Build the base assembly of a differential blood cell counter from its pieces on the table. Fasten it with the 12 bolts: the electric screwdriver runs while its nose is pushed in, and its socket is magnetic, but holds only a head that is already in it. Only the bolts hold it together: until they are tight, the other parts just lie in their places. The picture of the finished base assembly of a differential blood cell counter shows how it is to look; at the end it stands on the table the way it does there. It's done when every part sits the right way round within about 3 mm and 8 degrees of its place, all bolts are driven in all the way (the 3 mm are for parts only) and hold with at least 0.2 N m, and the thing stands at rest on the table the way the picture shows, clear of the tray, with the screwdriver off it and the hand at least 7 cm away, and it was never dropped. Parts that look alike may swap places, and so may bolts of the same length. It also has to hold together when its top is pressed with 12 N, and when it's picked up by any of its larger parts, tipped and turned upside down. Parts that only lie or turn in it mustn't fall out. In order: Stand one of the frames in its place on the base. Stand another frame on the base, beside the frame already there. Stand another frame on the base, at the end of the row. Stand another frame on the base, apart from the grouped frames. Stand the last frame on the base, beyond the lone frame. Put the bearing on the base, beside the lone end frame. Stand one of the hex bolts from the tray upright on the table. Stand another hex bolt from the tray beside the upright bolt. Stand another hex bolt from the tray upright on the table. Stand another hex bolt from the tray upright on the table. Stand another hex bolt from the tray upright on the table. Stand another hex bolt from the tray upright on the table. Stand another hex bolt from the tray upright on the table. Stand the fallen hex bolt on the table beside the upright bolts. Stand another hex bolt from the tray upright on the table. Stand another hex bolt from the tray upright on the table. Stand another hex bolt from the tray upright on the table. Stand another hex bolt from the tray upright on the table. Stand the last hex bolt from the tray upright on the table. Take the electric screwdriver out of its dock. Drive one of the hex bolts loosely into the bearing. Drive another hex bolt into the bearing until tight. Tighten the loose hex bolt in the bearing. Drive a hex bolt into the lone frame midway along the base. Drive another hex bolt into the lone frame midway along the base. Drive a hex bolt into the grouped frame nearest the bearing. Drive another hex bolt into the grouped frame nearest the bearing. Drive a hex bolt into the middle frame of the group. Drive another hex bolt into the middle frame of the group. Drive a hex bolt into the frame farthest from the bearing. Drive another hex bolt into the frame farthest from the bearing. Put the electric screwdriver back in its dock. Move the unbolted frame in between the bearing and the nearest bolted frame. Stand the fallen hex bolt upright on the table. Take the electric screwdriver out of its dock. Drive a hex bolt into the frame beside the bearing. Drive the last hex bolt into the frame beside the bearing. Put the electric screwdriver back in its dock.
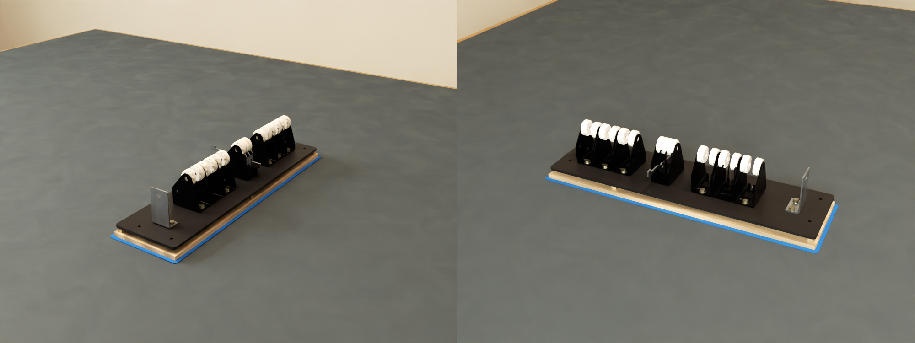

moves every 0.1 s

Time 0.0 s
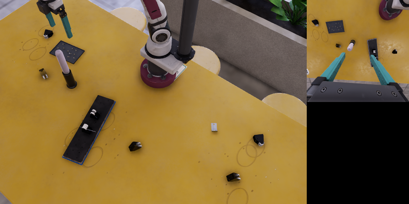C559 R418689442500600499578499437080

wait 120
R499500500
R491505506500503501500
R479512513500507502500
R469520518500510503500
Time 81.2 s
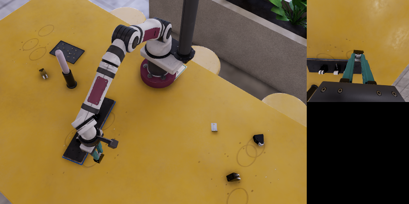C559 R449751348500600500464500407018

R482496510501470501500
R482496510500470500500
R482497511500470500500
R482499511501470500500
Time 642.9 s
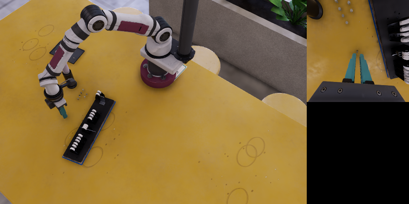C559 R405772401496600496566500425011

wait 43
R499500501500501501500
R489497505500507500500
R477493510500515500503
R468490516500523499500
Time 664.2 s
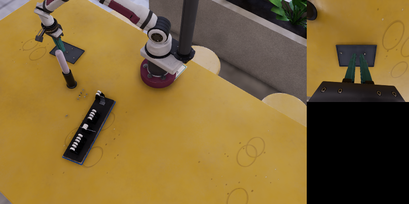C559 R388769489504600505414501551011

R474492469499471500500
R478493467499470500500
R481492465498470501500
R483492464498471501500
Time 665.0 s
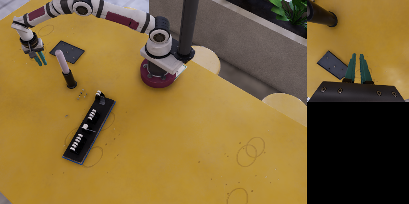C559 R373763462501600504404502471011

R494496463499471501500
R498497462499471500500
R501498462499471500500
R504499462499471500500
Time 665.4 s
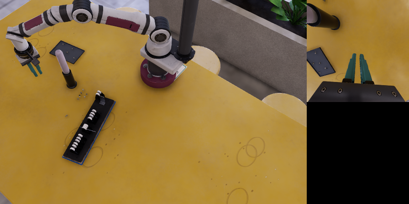C559 R372762446499600503425501434011

R507500463499471500500
R510501464499471500500
R512502464499471501500
R514503464499471501500
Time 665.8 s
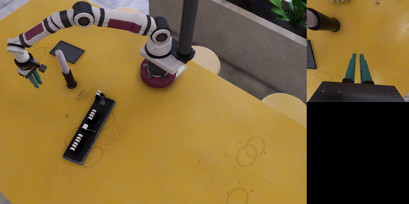C559 R375762431497600501458500409011

R517504466500471500500
R519505468500471500500
R521506469499471500500
R524507470499471500500
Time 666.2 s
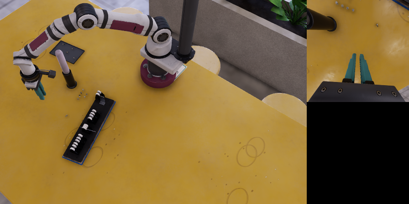C559 R383764418496600500498500400011

R527506471500471500500
R529506474500471500500
R530507475500471500500
R530509478499472501500
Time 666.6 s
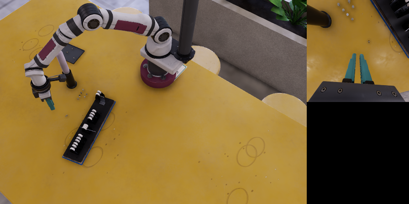C559 R394767407496600498539500408011

R528511482499475500500
R522512487500481500500
R513510492500489500500
R506507497
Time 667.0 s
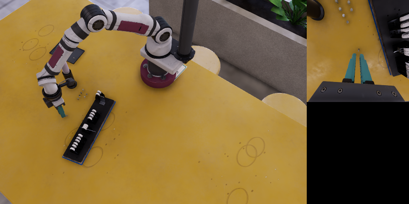C559 R403771401495600497563500422011

R502504499500499499500
hold
hold
hold
hold
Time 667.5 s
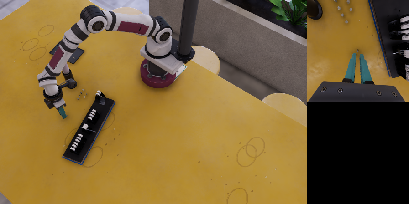C559 R404772401496600497564500423011

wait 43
R501501501
R505504504
R508507507
R508508507
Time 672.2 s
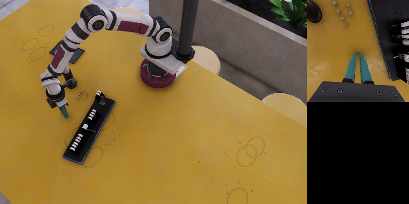C559 R406774403496600497564500423011

R507508505
R504508503500500500500
R501507501
R500504501
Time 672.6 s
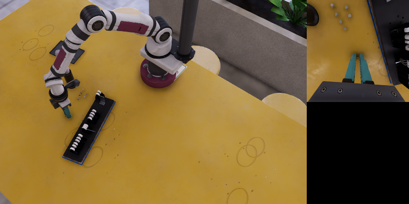C559 R407777404496600496564500423011

hold
R500500500500500500489
hold
hold
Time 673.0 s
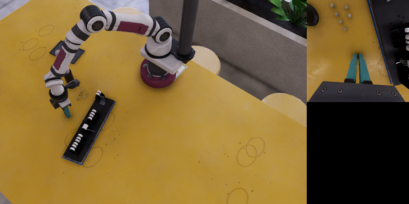C559 R407777404496600496564500423006

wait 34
R500499500
R500493501
R502485502500501499500
R506474508500505496500
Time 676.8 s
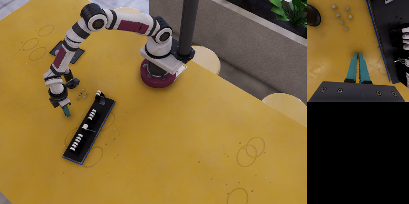C559 R408775404496600496564500423006

R510466515500508493500
R514459520499511490500
R517456521499514488500
R520456521499516487500
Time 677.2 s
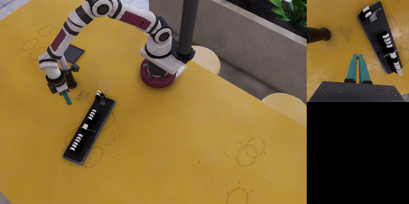C559 R413759411506600494551492414006

R523456520499516486500
R525456518498517485500
R526455516497518484500
R527455514497519484500
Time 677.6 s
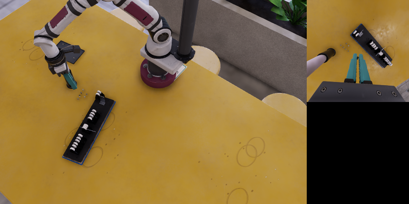C559 R422740418522597487526481405006

R528454513496520483500
R528457511495521483500
R526461508494522482500
R524466505494523482500
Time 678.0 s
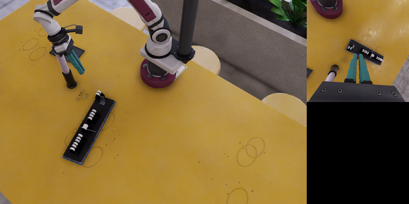C559 R433723423536589472493473404006

R521469503494524482500
R518475501493524483500
R514482499492524484500
R510490498492524485500
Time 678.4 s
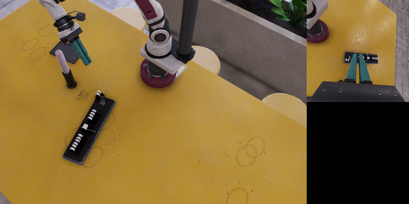C559 R441712424542576450455470416006

R506496498492524486500
R503504498492524486500
R500511499491525487500
R496520500491525488500
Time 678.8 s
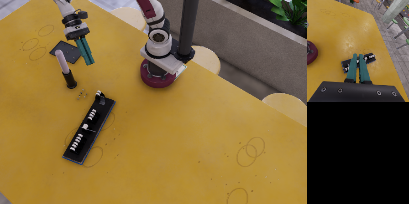C559 R442713423534560428424473441006

R492527501492525489500
R489535502492525489500
R487541504493525490500
R485545507493524491500
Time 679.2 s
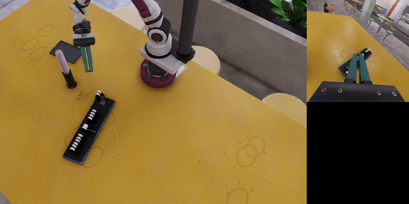C559 R438727424515545412405481474006

R485546509494523492500
R485545510495521493500
R486543511496519494500
R488543511497517495500
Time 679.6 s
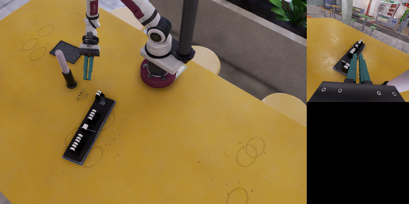C559 R431745427492536407401491505006

R489544511497516496500
R489544511498515496500
R490543511498513496500
R493539509499510497500
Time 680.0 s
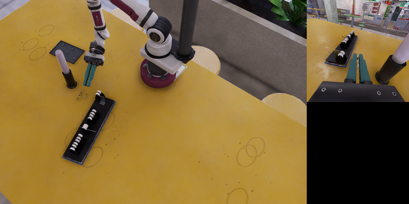C559 R427763432475532409403498526006

R496533505500507499500
R498524501
R499516500
R500508500
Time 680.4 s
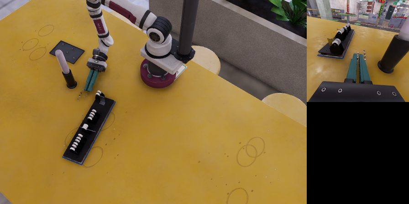C559 R426774433470532410405499532006

R500504500500500499500
hold
R500501500500500500500
hold
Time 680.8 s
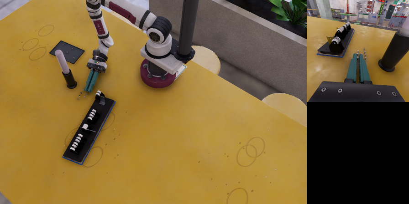C559 R426775433470532410405500532006

R500500500
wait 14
R500500500500500500514
R500500500500500500507
hold
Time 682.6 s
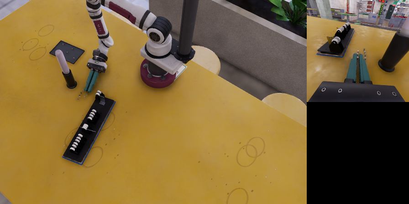C559 R426775433470532410405500532010

hold
hold
hold
hold
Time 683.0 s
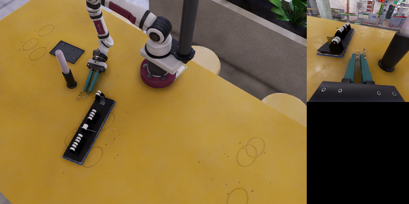C559 R426775433470532410405500532013

R500499502
R501498504
R502494506
R503489507
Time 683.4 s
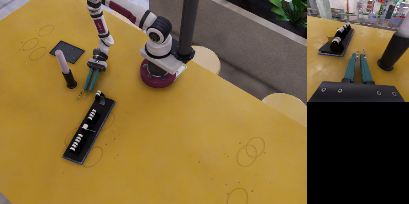C559 R426774435470532410405500532013

R503485508500498501500
R502482508501496503500
R502479506504491508500
R502476504507486512500
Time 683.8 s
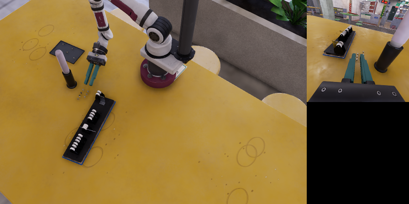C559 R427766438473533410404494526013

R501477504509482516500
R500479506509480517503
R500482509510478518500
R498485511510478518496
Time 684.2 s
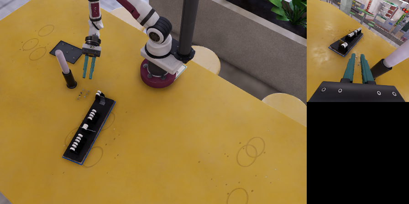C559 R428758440489541410405470497016

R497488513510478518500
R496490514510479517500
R495493516510479517500
R493496517510479517500
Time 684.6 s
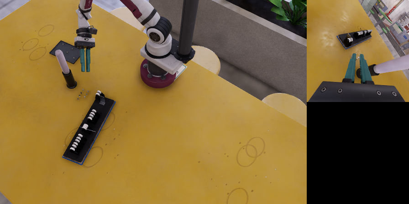C559 R426753446504554416421450464011

R491499519511479517500
R489502521511479516500
R486505523511478516500
R484506524512478516500
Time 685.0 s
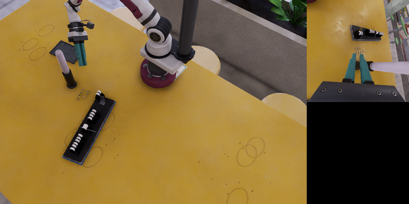C559 R422754455514568428449443436011

R482508525512479516500
R480510525512479516500
R477512526512478516500
R474512528513478516500
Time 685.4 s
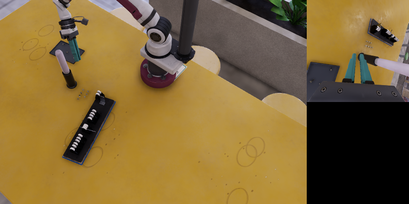C559 R414757465517582445485447416011

R471513529514479515500
R468514529514479515500
R467514529514479515500
R466512529514478515500
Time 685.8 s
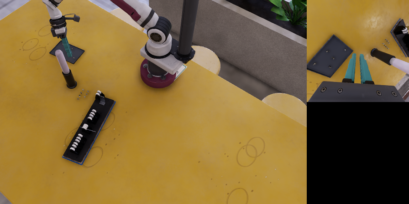C559 R401763477512593466522464409011

R465511529515478514500
R463512529516479514500
R464513527515481513500
R468514523513484511500
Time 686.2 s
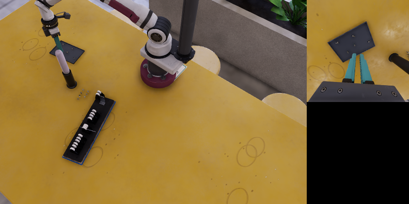C559 R387767489502599488553489416011

R478512514509490507500
R488509506505495504500
hold
hold
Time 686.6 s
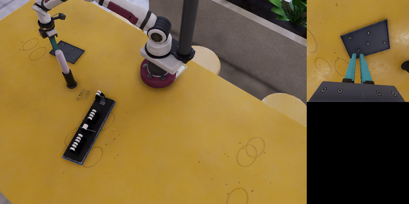C559 R381771492496600496562499421011

hold
hold
hold
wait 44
R502502502
